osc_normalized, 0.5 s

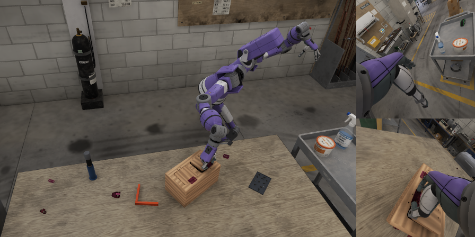R 226 -792 181, 8 13 -99, -23 -96 -14, 21, tips 17 22 107, 17 72 108, 6 44 66, -10 42 58. L 463 281 480, 0 1 -100, -100 0 0, 96, tips 15 12 123, 21 -106 124, 4 -106 125, -13 -107 122. Base. Camera 571 -1772 1386, -38 66 -64, 85 52 3

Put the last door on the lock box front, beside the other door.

[-0.004, -0.029, -0.060, 0.000, 0.000, 0.000, 0.86, 0.000, 0.000, 0.000, 0.000, 0.000, 0.000, 0.000, 0.000, 0.000, 0.000, 0.000, 0.000, 0.000, 0.000, 0.000, 0.000, 0.000, 0.000, -1.00, 0.000, 0.000, 0.000, 0.000, 0.000, 0.000, 0.000, 0.000, 0.000, 0.000, 0.000, 0.000, 0.000, 0.000, 0.000]
